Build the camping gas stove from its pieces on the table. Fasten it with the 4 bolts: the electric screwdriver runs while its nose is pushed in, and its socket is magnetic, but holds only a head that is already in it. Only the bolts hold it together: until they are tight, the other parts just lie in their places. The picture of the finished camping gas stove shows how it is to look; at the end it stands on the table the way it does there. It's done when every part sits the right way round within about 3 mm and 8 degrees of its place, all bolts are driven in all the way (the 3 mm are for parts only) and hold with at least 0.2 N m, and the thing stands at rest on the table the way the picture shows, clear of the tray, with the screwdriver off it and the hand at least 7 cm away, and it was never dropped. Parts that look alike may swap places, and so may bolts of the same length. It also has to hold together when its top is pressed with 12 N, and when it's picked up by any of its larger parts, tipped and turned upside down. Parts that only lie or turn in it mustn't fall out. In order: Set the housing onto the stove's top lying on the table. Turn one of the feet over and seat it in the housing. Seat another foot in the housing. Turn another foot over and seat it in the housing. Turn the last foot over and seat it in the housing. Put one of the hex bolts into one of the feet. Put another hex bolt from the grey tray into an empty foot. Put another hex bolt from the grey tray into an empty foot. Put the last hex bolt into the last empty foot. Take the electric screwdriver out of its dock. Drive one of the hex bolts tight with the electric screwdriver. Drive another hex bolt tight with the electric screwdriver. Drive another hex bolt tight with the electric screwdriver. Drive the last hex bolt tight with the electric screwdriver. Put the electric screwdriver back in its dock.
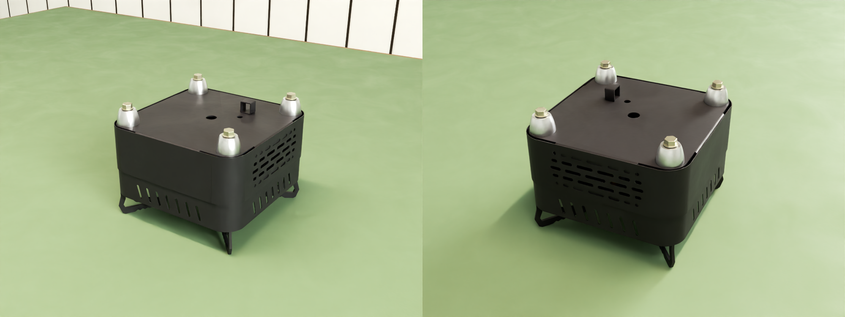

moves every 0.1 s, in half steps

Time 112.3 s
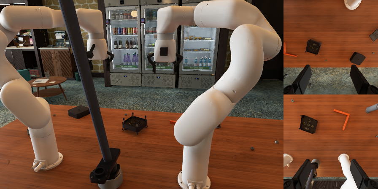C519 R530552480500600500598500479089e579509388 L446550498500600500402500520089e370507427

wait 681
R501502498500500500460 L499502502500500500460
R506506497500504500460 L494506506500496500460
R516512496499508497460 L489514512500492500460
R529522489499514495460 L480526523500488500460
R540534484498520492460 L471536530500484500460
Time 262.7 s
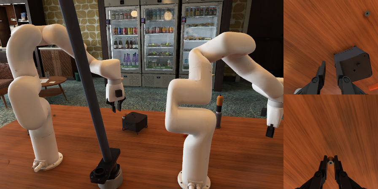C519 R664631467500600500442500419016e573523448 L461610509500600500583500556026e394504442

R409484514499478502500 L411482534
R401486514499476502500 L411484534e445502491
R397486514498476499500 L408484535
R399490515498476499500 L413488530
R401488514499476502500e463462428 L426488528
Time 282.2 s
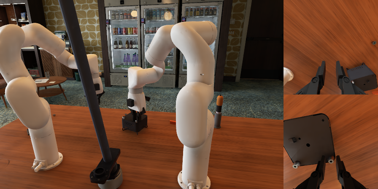C519 R494619492500600500574500433027e542505414 L430606522501600497583501556026e378504438

R496476502498502503500 L532518525488502493500
R492472509496504507500 L544524535483504490500
R487470514493504512500 L555530544479502488500
R483474520489506519500 L561532550478502487500
R479480525489508523500 L563534551476504486500
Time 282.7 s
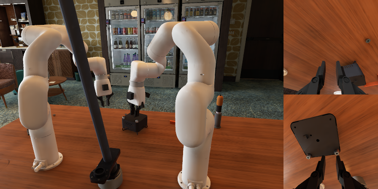C519 R490612495488599494571505430027e543505414 L444613533510597479585503553026e406507451

R476486530487510527500 L568536551475504483500
R474490533483512529500 L568536551475504483500
R473492535482512531500 L565536552475504483500
R470492536482510531500 L563536551475502483500
R469490537482510531500e465520540 L561536550475502483500
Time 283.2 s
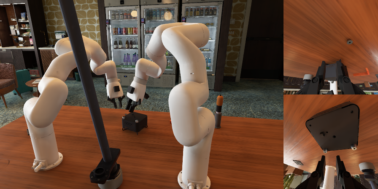C519 R483609504461590482561511422027e536508422 L462623547522588457587502549026e427526474

R470490536482510531500 L554536546479502485500
R470490536480510530500 L545536538482502487500
R471490534480510530500 L535536527485500489500
R470490531480510530500 L522532518491500492500
R473490535477510531500 L511530509
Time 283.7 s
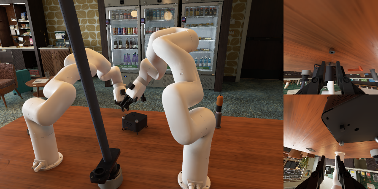C519 R474606514436572472550511414027e530515435 L471632555528579445588501547026e427546491

R472490537477508531500 L505522503
R473492535477506531500 L501512503
R471490534476506530500 L499506502
R474492533477506528500 L500504500498498499500
R472492532478506526500
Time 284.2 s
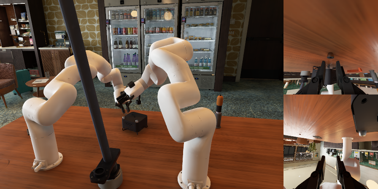C519 R466603523419545463543505410027e529527451 L472635555530578445588501548026e427549493

R472496528479506525500 L497500501500500500500
R470498520482504522500 L500500500
R468500511487502518500
R470502503491502511500
R472504496494502506500e487510502
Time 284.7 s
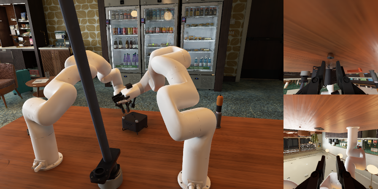C519 R458603527412527461541499409027e530536459 L472635555529578445588501548026e427549493

R480504495
R485504494
R495502497
R498500499
hold
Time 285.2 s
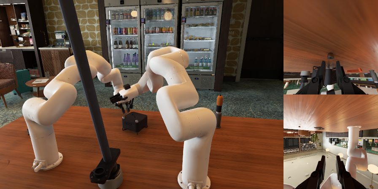C519 R455603526412526461540499408027e528537459 L472635555529578445588501548026e427549493

hold
R500500500
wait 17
L500502500
L500506500
L500510500
L500514500
